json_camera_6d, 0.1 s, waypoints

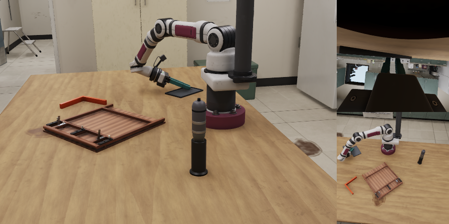R 86 -113 1790, 92 35 16, -4 -32 95, 12. Camera 1254, -2 -95 -33
{"arm": {"position": [0.086, -0.113, 1.790], "rotation": [-0.387, 0.879, 0.279, -0.045, -0.320, 0.946], "gripper": 0.012}}

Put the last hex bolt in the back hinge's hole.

{"arm": {"position": [0.086, -0.113, 1.790], "rotation": [-0.387, 0.879, 0.279, -0.045, -0.320, 0.946], "gripper": 0.008}}
